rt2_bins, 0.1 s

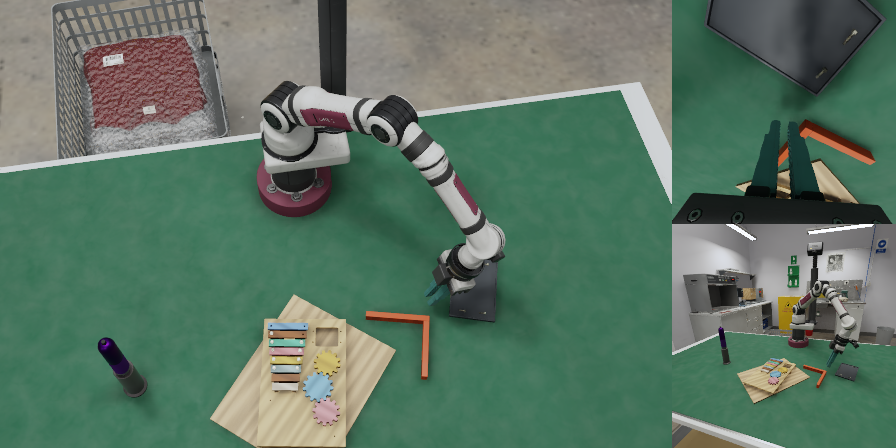R 347 242 47, -4 -31 -95, 99 15 -9, 9. Camera 978 -49 1504, -50 7 -87, 16 99 -1

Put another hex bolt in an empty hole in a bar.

0 133 145 127 139 123 112 223
